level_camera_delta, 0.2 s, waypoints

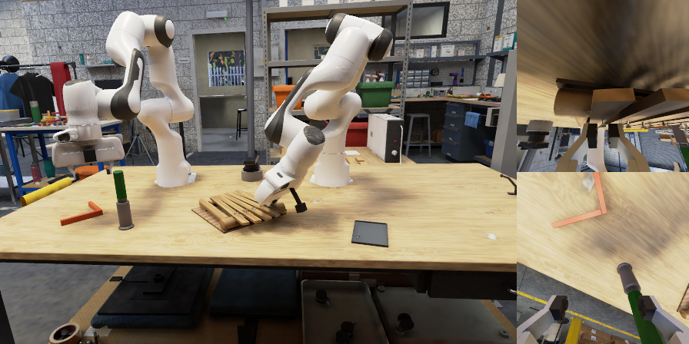R -537 257 1000, 0 100 -1, 88 0 47, 80. L 32 376 1007, -43 83 37, -65 0 -76, 12. Camera 436, -1 26 96, 100 4 0

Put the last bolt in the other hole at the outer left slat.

R500500500499500499500 L500499499500500500500
